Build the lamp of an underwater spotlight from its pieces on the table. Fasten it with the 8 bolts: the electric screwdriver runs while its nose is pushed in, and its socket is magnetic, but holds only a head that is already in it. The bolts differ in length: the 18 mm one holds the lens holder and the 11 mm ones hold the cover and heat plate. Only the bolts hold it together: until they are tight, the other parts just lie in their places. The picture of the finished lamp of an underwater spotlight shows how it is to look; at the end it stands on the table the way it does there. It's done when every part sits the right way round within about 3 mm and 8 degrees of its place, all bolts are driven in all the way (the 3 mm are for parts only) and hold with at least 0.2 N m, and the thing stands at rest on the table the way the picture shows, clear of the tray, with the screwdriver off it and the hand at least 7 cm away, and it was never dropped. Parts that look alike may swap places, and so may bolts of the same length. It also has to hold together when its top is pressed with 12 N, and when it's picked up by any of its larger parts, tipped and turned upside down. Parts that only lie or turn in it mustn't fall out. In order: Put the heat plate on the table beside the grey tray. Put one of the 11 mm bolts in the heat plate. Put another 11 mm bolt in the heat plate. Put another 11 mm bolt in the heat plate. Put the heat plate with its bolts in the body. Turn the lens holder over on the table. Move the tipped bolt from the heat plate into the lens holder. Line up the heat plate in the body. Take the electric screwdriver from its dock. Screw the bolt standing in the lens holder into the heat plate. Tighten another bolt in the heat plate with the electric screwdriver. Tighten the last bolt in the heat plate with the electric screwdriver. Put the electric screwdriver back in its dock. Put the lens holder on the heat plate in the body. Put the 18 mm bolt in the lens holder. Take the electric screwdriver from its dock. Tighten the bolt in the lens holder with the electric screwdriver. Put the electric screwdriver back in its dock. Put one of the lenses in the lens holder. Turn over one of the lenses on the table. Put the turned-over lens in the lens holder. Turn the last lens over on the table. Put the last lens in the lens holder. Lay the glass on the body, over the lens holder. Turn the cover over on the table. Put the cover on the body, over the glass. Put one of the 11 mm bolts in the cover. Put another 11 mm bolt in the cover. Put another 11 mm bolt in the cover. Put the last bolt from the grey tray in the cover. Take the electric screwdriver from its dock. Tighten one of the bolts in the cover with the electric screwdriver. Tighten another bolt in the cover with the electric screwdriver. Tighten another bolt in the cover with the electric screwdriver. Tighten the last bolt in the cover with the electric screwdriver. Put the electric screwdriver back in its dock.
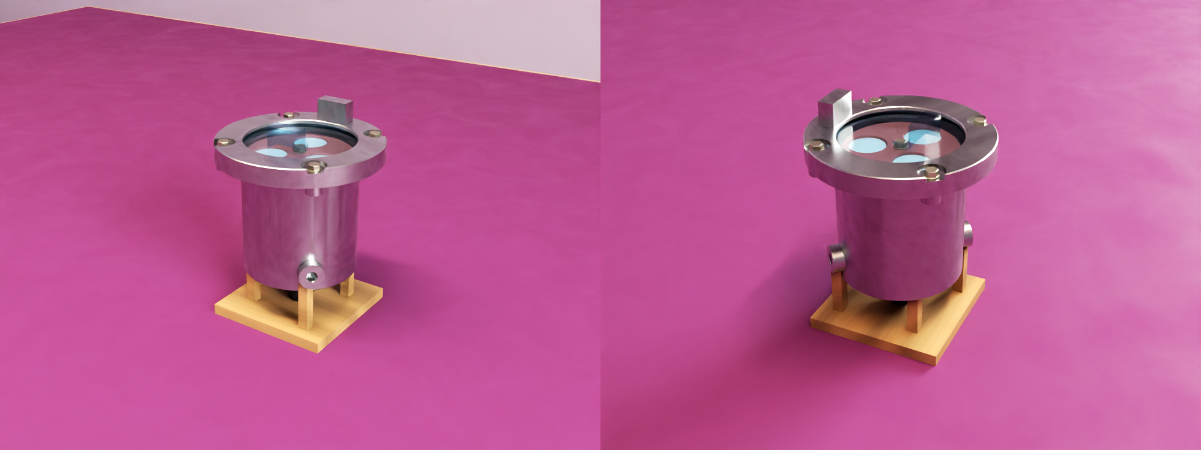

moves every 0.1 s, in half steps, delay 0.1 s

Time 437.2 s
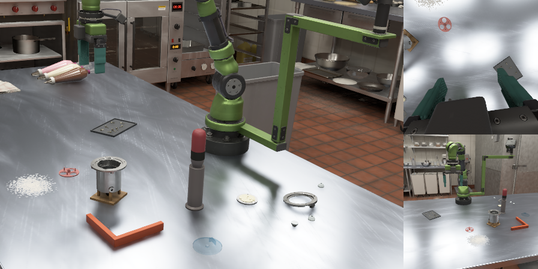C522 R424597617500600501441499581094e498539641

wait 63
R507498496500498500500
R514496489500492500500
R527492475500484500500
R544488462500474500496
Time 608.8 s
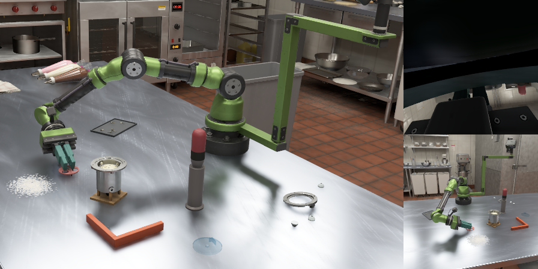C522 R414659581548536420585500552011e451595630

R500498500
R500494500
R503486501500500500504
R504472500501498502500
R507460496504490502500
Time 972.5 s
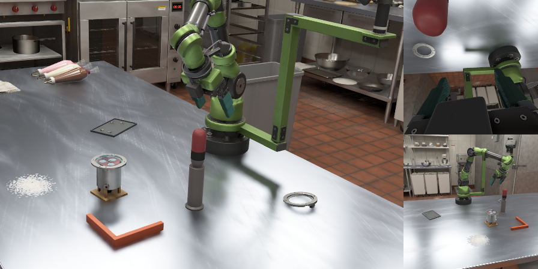C522 R515607568540581543427500568084e506543617

R567520516514556481500
R565524516511556481504
R564530514508556478500
R560540509505554478500
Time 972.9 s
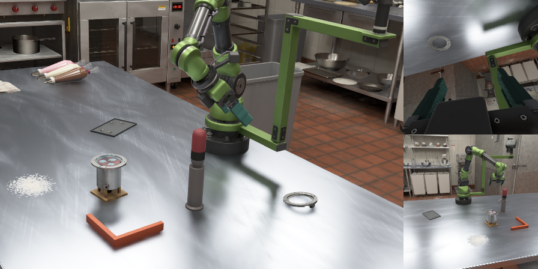C522 R532613572569568524467500594094e511539625

R557552499503552479500
R555564493503550479500
R551574491501546480500
R547580489498544482500
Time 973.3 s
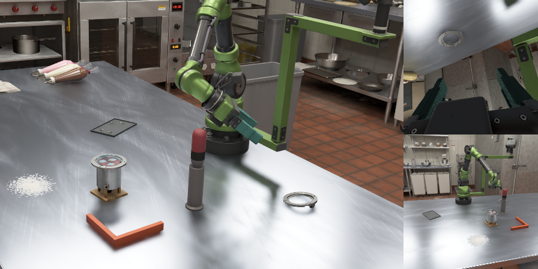C522 R543625571582557500500500600094e511538626

R545582488496544483500
R542582487495542484500
R540582488493542485500
R537580491493538485500e442568421
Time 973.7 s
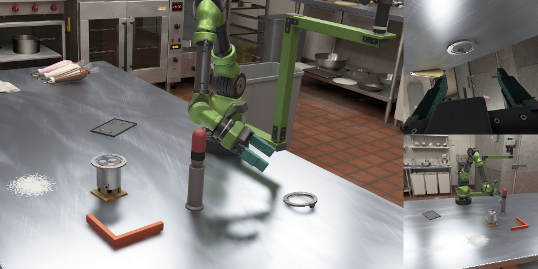C522 R554645569584544468536500593094e503546613

R531574489492534488500
R525560491495528492500
R517542496497518495500
R508522497498510497500
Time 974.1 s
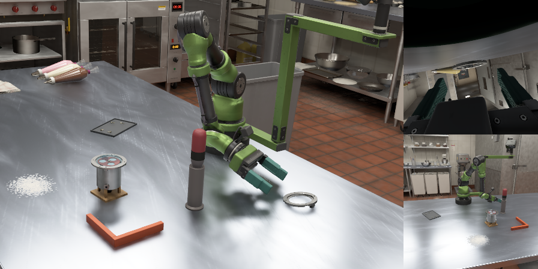C522 R559658567579537451553499585094e495559600

R503508498
hold
hold
hold
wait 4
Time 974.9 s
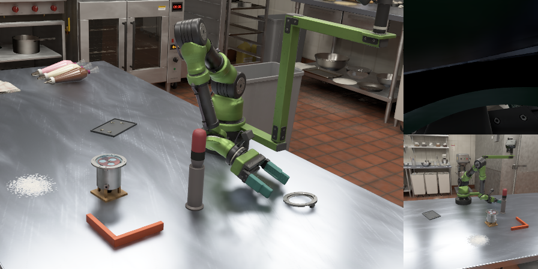C522 R560659567578536448556499583094e494564596

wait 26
R502500499
R510498494
R519496485500502500500
R531490475
R542488469
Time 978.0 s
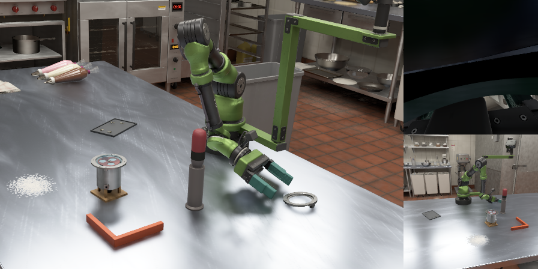C522 R564658564577536448556500583094e497563595

R545490466
R542494469
R531500478498502501500
R516510488
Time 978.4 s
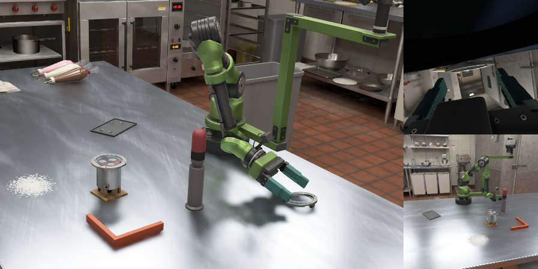C522 R572657558577536447557500582094e504562593

R506516494
R502516499
R500510500
R500506500
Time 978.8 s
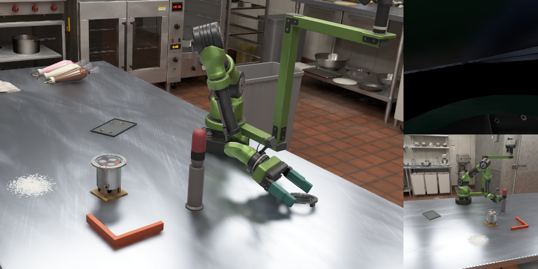C522 R574660557577536447557500582094e505565590

hold
R499502498500500500500
hold
hold
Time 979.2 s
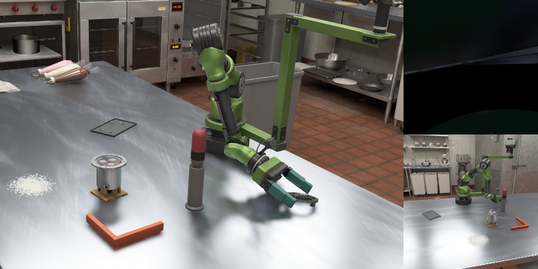C522 R574660557577535447557499582094e505566590

hold
R498502501498500501495
hold
R499502498
R499502498501500502495
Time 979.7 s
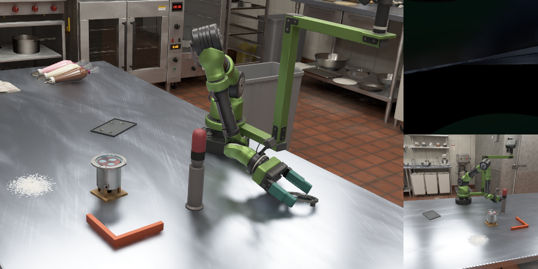C522 R574660557577535447557500582089e505566589

hold
R498502497499502503495
hold
hold
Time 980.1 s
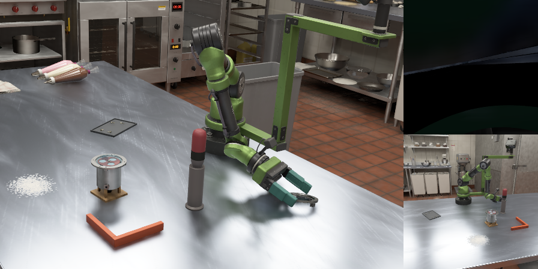C522 R574660557577536447557499582081e505566590

R499504498498500501495
hold
R501506502499500503495
hold
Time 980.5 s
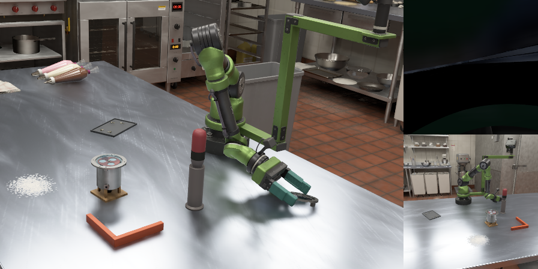C522 R573660556577535447557499582072e504566590

R500498500500500500495
hold
R503500501500500500495
R503500501
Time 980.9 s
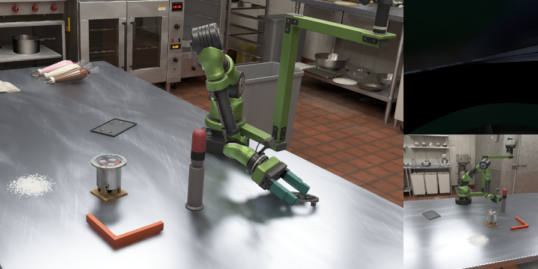C522 R573660556577535446557499582062e504566590

R500498500500500500495
hold
R500500500500500500495
hold
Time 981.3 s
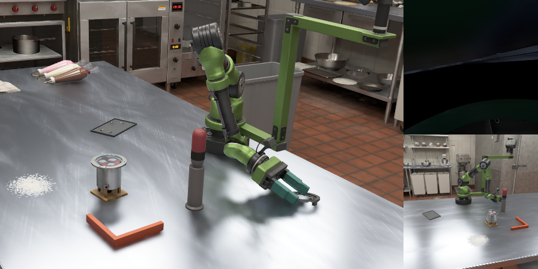C522 R574660556577535446558499582052e505566590

R500500500500500500495
hold
R500500500500498500495
hold
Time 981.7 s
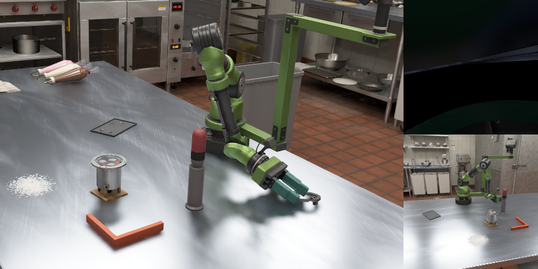C522 R574660556577535447557499582043e505566590

R500500500500500500495
hold
R500500500500500500495
hold
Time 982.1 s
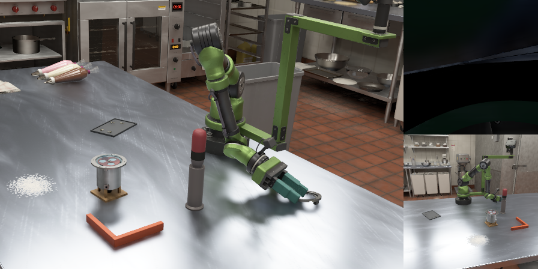C522 R574660556577535447557499582033e504566590

R500500500499500498495
hold
R501500502500500500495
hold
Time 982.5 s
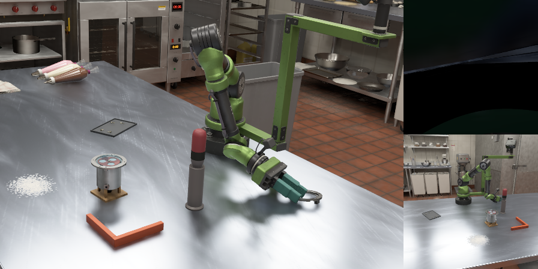C522 R573660556577534447557499582023e504566590

R500500500500500500495
hold
R500500500500500500495
hold
